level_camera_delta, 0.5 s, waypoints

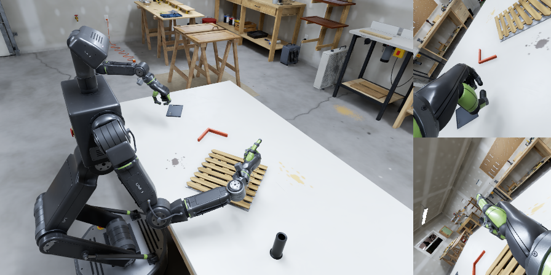R 192 704 915, -24 -11 96, 96 -15 22, 0, tips 66 94 79, 22 35 64, 5 32 58, -12 29 53, -27 35 68. L -220 769 1351, 0 100 -1, -99 0 12, 4, tips 18 -33 106, 18 -61 108, 7 -44 74, -10 -40 66, -21 -39 59. Base. Camera 942, 2 59 81, 100 -4 0

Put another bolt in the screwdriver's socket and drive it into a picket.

R487486517500497500501t498501500i500502496m500504498r500503497l500501497 L499511507500505500496t501490496i502509496m500500497r500500497l500500497 B500500500
